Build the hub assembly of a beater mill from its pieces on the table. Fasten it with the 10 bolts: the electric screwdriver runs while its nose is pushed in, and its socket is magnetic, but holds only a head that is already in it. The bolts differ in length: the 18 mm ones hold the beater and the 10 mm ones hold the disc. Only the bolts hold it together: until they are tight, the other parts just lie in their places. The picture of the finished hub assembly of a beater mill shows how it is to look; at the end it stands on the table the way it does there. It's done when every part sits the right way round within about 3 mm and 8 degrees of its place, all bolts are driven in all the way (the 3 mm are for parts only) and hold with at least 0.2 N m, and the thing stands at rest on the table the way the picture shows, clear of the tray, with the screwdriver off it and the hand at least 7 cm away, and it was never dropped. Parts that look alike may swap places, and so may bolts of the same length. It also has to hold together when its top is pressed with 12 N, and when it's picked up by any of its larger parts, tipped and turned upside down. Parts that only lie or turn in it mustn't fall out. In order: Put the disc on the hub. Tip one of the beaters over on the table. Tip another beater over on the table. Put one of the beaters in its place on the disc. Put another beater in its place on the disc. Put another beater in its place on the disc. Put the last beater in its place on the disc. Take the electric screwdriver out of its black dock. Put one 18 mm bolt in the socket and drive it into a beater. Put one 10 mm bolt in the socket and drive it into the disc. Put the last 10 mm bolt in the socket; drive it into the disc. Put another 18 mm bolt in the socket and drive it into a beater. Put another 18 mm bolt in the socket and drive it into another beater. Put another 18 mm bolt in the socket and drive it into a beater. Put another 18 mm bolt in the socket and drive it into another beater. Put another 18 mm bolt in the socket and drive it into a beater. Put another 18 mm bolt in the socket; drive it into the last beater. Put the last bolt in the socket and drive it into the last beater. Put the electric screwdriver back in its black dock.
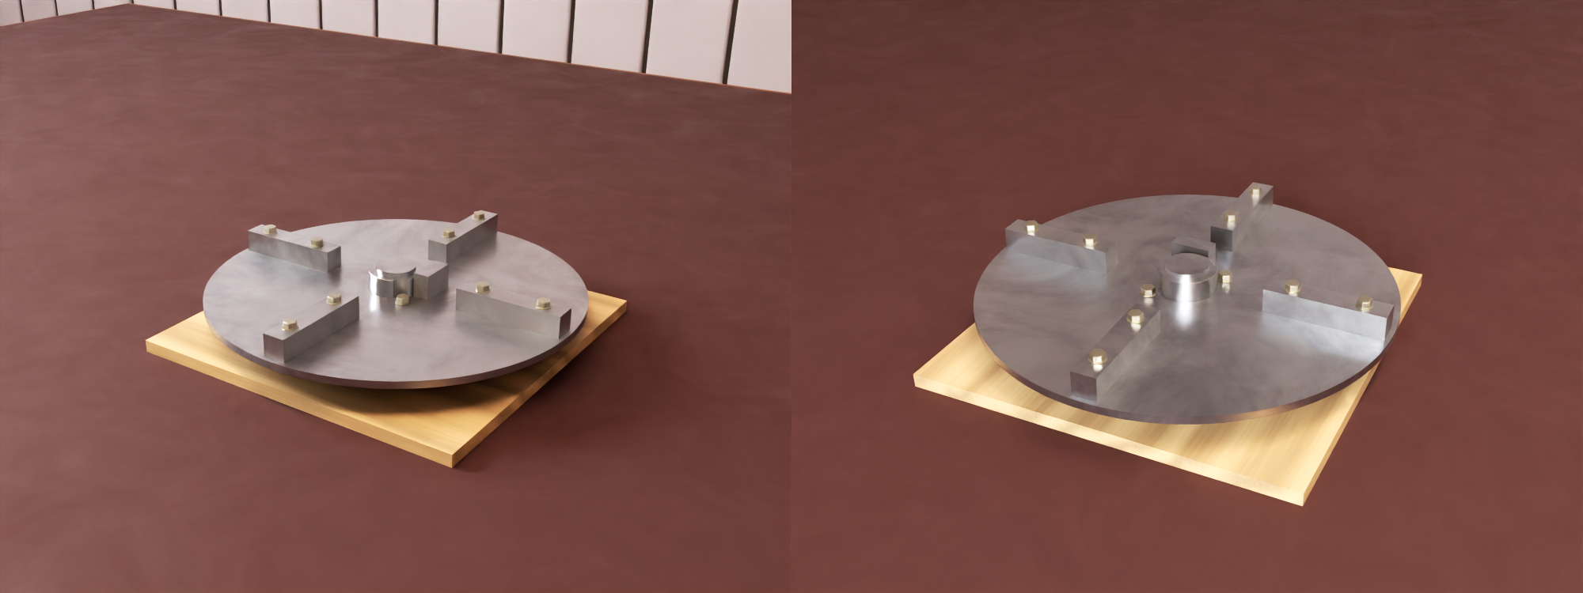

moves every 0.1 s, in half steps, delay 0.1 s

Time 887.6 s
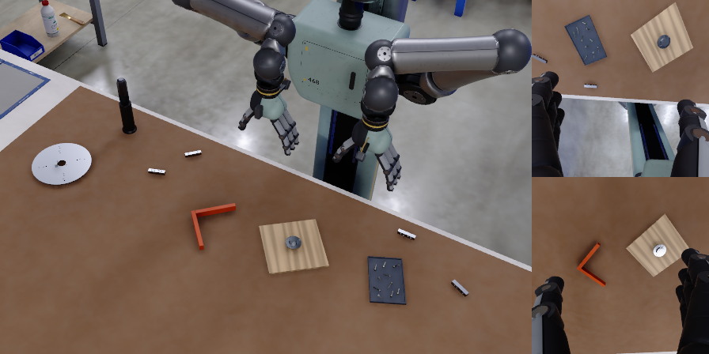C546 R509786567500600500587500451126t500425645i523574647m500574647r477574647e458712621 L568775527500600500412500548126t500576645i523426647m500426647r477426647e639704550

R500498503 L500498503
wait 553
R500494503 L500494503
R500482503e500484497 L500480503e497482497
R500464503e500466497 L500464503e497464497
R500452503e500452497 L500452503e497450497
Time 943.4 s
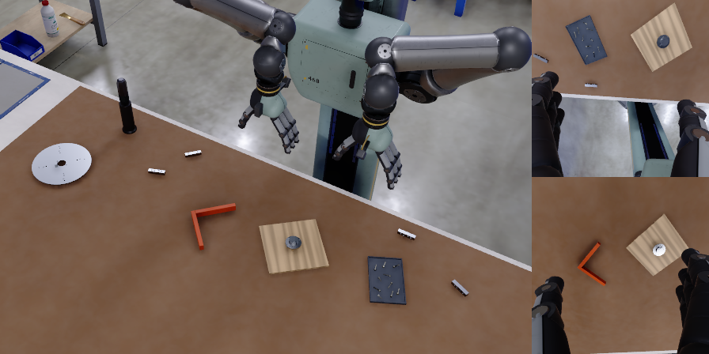C546 R509782567500600500587500451126t500425645i523574647m500574647r477574647e459708621 L568771527500600500412500548126t500576645i523426647m500426647r477426647e639700551

R500444503e500446497 L500444503e497444497
R500440503e498440496 L500438503e497438497
R500440503e497438494 L500440503e498436493
R500444503e496440493 L500444503e498438490
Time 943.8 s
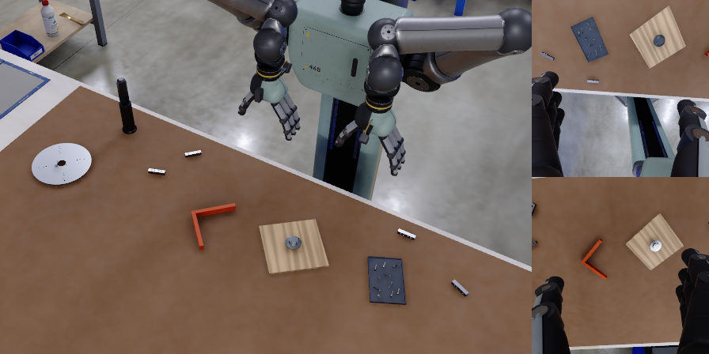C546 R509769567500600500587500451126t500425645i523574647m500574647r477574647e459696622 L568758527500600500412500548126t500576645i523426647m500426647r477426647e639689552

R500456503e493446490 L500454503e501444487
R500468503e491458492 L500468503e501456487
R500484503 L500486503e501474487
L500496503
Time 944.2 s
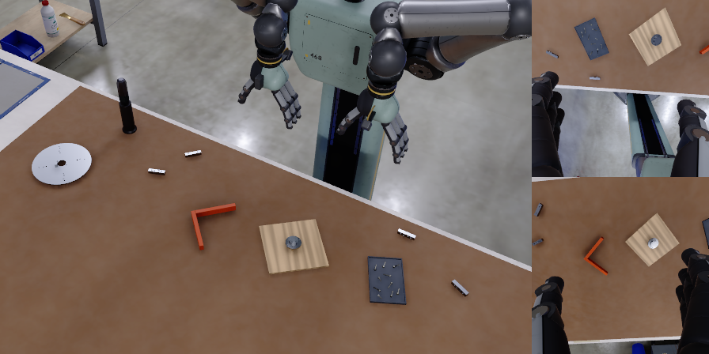C546 R509762567500600500587500451126t500425645i523574647m500574647r477574647e459688621 L568751527500600500412500548126t500576645i523426647m500426647r477426647e639680551

hold
hold
hold
hold
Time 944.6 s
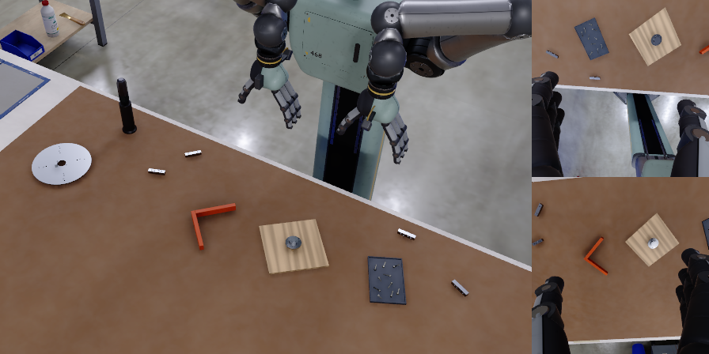C546 R509763567500600500587500451126t500425645i523574647m500574647r477574647e459688621 L568751527500600500412500548126t500576645i523426647m500426647r477426647e640680550

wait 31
Li500499500r500499500
Li500492496r500492496
Li500483492r500483492
Li500481489r500481489
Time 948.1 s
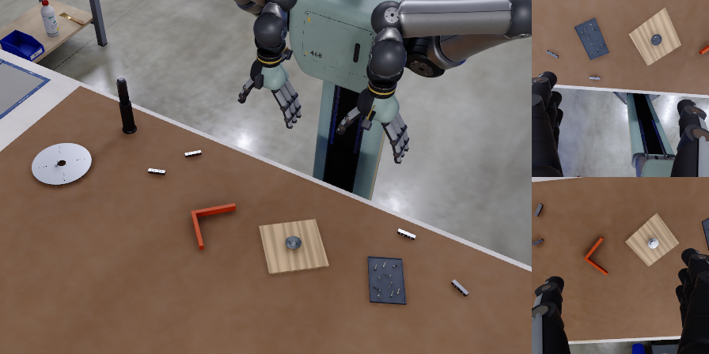C546 R509762567500600500587500451126t500425645i523574647m500574647r477574647e459688621 L568751527500600500412500548126t500576645i523422645m500426647r477422645e639680550

hold
Li500491493r500491493
Li500493494r500493494
hold
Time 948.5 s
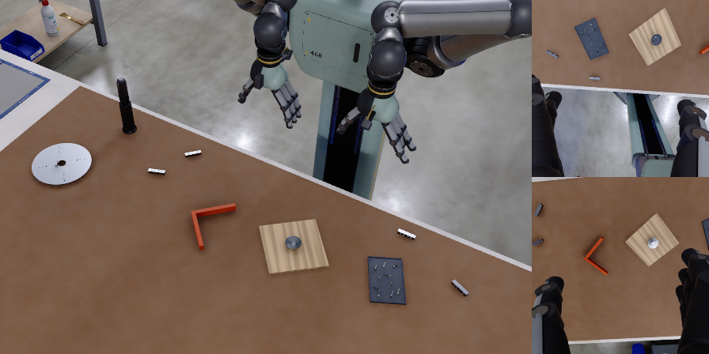C546 R509762567500600500587500451126t500425645i523574647m500574647r477574647e459688621 L568751527500600500412500548126t500576645i523408638m500426647r477408638e639680550

hold
Li500495496r500495496
Rt500503501i500497501m500497501r500497501
Rt500519506i500477501m500477501r500477501
Rt500544508i500452487m500452487r500452487
Rt500562503i500444467m500444467r500444467 Li500496497r500496497
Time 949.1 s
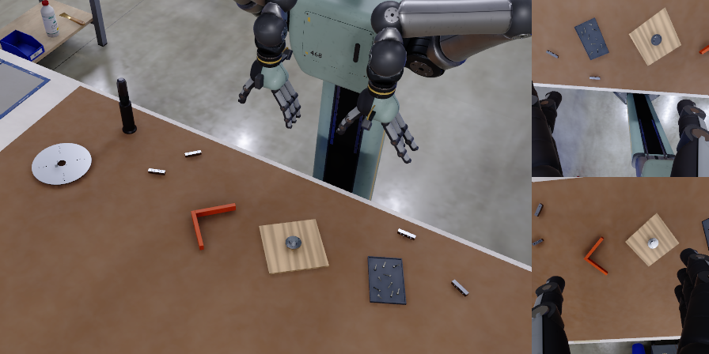C546 R509762567500600500587500451111t500432648i523562649m500562649r477562649e459688621 L568751527500600500412500548126t500576645i523404635m500426647r477404635e639680550

Rt500553499i500460464m500460464r500460464
Rt500537495 Li500496497r500496497
Li500496496r500496496
Rt500513496i500499495m500499495r500499495
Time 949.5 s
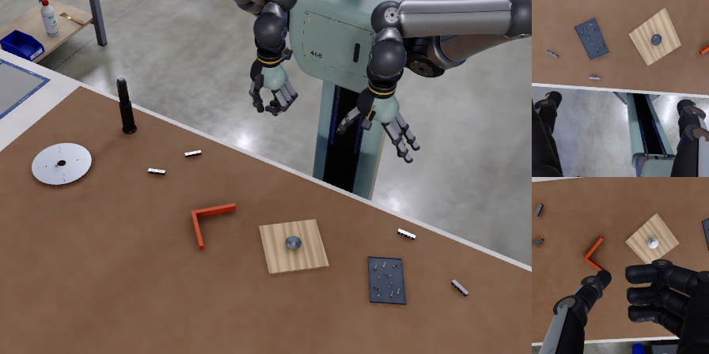C546 R509762567500600500587500451007t500487650i523512613m500512613r477512613e459688621 L568751527500600500412500548126t500576645i523400632m500426647r477400632e639680550

Rt500509497i500499496m500499496r500499496 Li500497497r500497497
Rt500506498
Rt500505498
Ri500500499m500500499r500500499 B500496500
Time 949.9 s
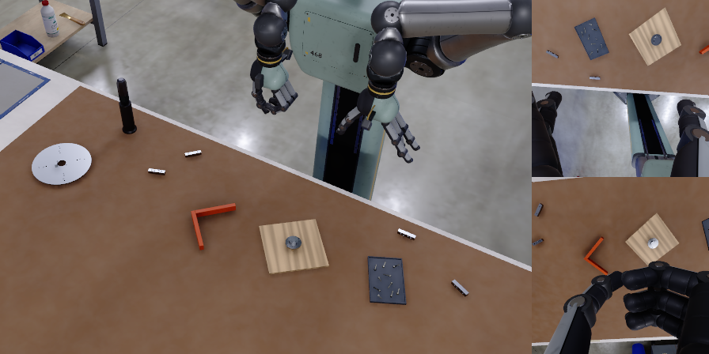C546 R509762567500600500587500451000t500497647i523511609m500511609r477511609e459688621 L568751527500600500412500548126t500576645i523401632m500426647r477401632e639680550

B500490500
Li500496496r500496496 B500483501
B500476501
B500469500
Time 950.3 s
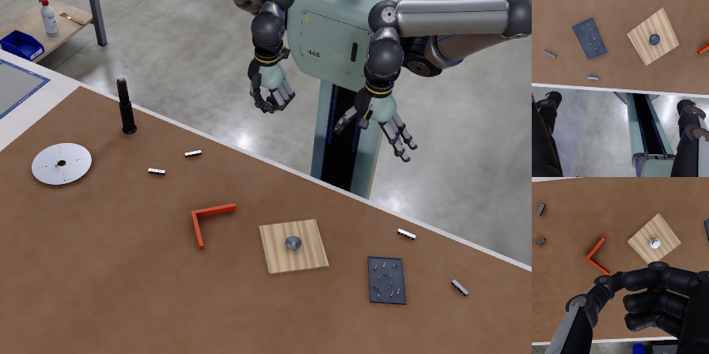C546 R505762569500600500588500452000t500500645i523511608m500511608r477511608e452688624 L565751529500600500412500548126t500576645i523400632m500426647r477400632e634680554

B500463500
B500456501
B500451501
B500446501
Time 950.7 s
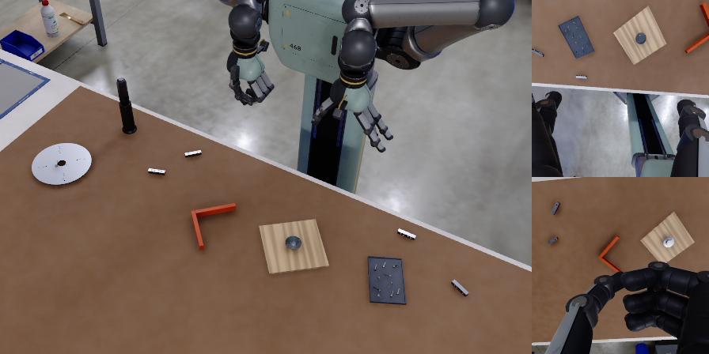C546 R490762577500600500588500452000t500500645i523511608m500511608r477511608e437688633 L550751538500600500412500548126t500576645i523400632m500426647r477400632e618680563

B500443501
B500438501
B500435501
B500432502
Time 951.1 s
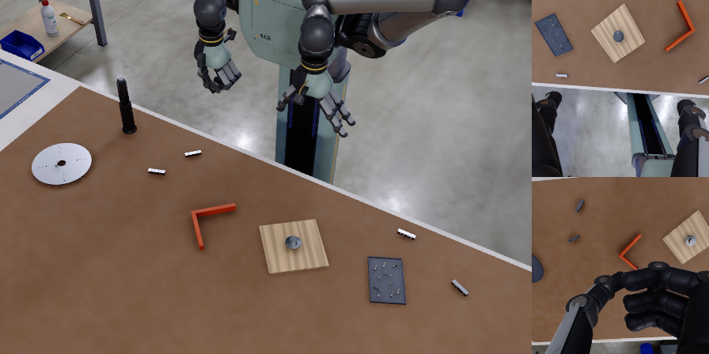C546 R471762588500600500588500452000t500500645i523511608m500511608r477511608e420688642 L530751549500600500412500548126t500576645i523400632m500426647r477400632e601680572

B500428502
B500428501
B500427501
B500426501
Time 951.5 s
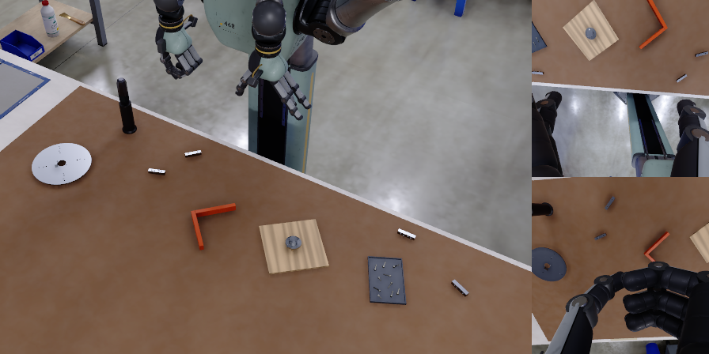C546 R441762604500600500588500452000t500500645i523511608m500511608r477511608e387688659 L501751565500600500412500547126t500576645i523400632m500426647r477400632e568680591

B500427502
B500429502
B500431501
B500434501
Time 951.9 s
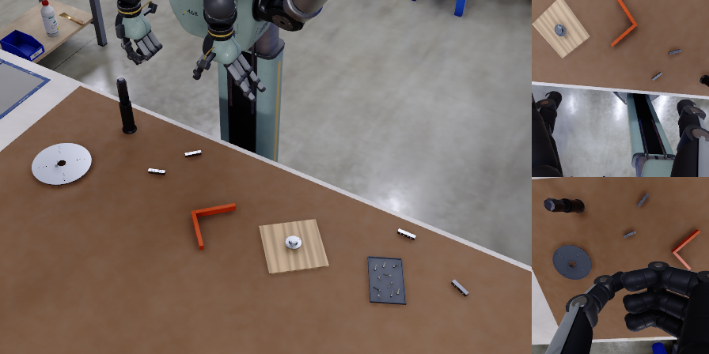C546 R417763617500600500588500453000t500500645i523511608m500511608r477511608e366688670 L477751578500600500412500547126t500576645i523400632m500426647r477400632e548680602

B500438501
B500442501
B500448501
B501452501
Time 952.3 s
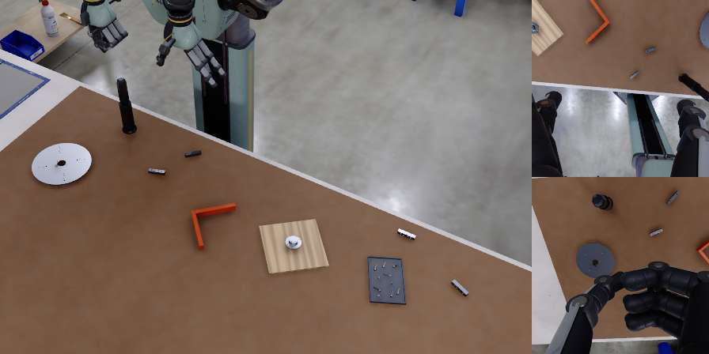C546 R393763630500600500588500453000t500500645i523511608m500511608r477511608e342688683 L453751591500600500412500547126t500576645i523400632m500426647r477400632e524680616

B501458501
B500464501
B499469501
B500477500
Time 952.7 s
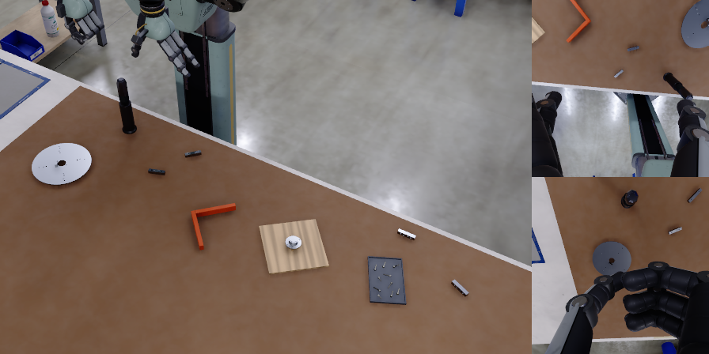C546 R377763638500600500588500453000t500500645i523511608m500511608r477511608e326688691 L437751600500600500411500547126t500576645i523400632m500426647r477400632e508680624

B500484500
B500490500
hold
hold
